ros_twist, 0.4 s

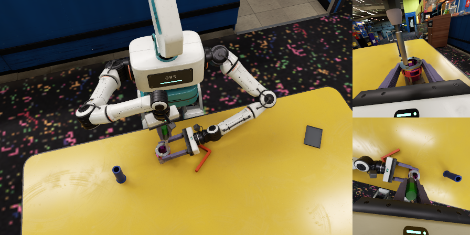R 380 -66 227, 0 1 -100, 22 -98 0, 28. L 367 -88 62, 6 -97 -22, -100 -7 0, 72. Base. Camera 1045 -69 1379, -54 5 -84, 16 99 -5

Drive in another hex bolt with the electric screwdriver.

right_twist: {linear: {x: 0.034, y: -0.066, z: 0.014}, angular: {x: 0.00, y: 0.00, z: 0.00}}
right_gripper: {position: 0.018}
left_twist: {linear: {x: 0.000, y: 0.000, z: 0.000}, angular: {x: 0.00, y: 0.00, z: 0.00}}
left_gripper: {position: 0.066}
cmd_vel: {linear: {x: 0.000, y: 0.000}, angular: {z: 0.000}}
